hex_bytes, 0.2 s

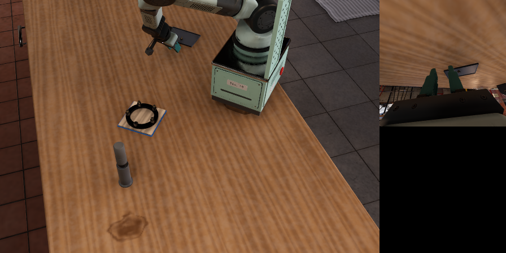R -62 1092 1411, 31 84 45, -83 0 56, 28. Camera 1928, 0 75 66, 100 0 0

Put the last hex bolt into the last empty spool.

6448D991B70C7246A4B2F
